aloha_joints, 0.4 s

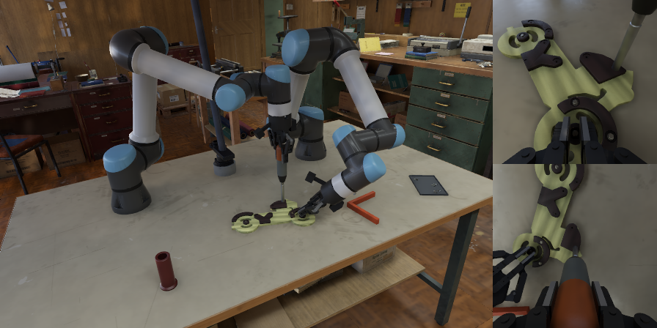R joints 45 14 96 110 90 -47, 371 81 963, 1 1 -100, -100 -3 -1, 35. L joints 7 30 103 98 58 37, 489 101 801, -55 -47 -69, -65 76 0, 10. Camera 1285 -443 1445, -83 35 -44, 42 90 -7
[0.126, 0.527, 1.791, 1.702, 1.004, 0.645, 0.12, 0.788, 0.246, 1.670, 1.926, 1.574, -0.817, 0.41]

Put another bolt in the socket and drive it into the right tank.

[0.126, 0.533, 1.799, 1.721, 1.007, 0.647, 0.12, 0.788, 0.244, 1.664, 1.917, 1.575, -0.816, 0.01]
